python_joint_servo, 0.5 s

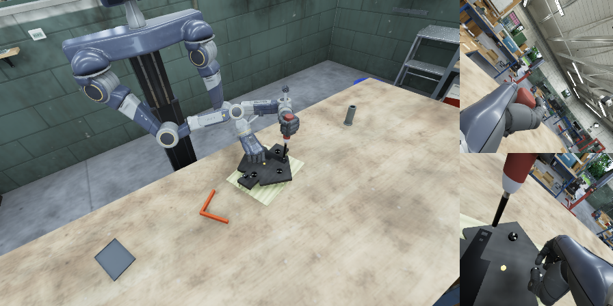R joints -52 43 -21 53 -20 -81 70, 423 234 113, 0 0 -100, 100 0 0, 1, tips 18 35 107, 18 59 108, 6 44 74, -10 40 66, -21 39 59. L joints 40 14 8 80 96 -85 2, 486 300 300, 26 -96 11, -96 -27 -10, 0, tips 36 -65 102, 20 -35 72, 5 -34 72, -9 -29 68, -20 -28 66. Torso joints 650. Base. Camera 1006 -148 829, -67 30 -68, 50 86 -12
right.servo_j([-0.909, 0.758, -0.367, 0.925, -0.354, -1.412, 1.228])
right.gripper.move(0.001)
right.move_thumb(0.018, 0.035, 0.107)
right.move_index(0.018, 0.059, 0.108)
right.move_middle(0.006, 0.044, 0.074)
right.move_ring(-0.010, 0.040, 0.066)
right.move_little(-0.021, 0.039, 0.059)
left.servo_j([0.697, 0.249, 0.141, 1.392, 1.679, -1.482, 0.039])
left.gripper.move(0.000)
left.move_thumb(0.036, -0.065, 0.102)
left.move_index(0.020, -0.035, 0.072)
left.move_middle(0.005, -0.034, 0.072)
left.move_ring(-0.009, -0.029, 0.068)
left.move_little(-0.020, -0.028, 0.066)
torso.move(0.650)
base.move(0.000, 0.000, 0.000)

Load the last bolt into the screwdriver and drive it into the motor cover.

right.servo_j([-0.906, 0.753, -0.366, 0.932, -0.356, -1.411, 1.229])
right.move_thumb(0.018, 0.036, 0.107)
right.move_index(0.019, 0.058, 0.108)
right.move_middle(0.006, 0.043, 0.074)
left.servo_j([0.734, 0.267, 0.166, 1.288, 1.682, -1.545, -0.079])
left.move_thumb(0.034, -0.074, 0.097)
left.move_index(0.021, -0.043, 0.053)
left.move_middle(0.005, -0.044, 0.055)
left.move_ring(-0.010, -0.042, 0.049)
left.move_little(-0.021, -0.039, 0.049)
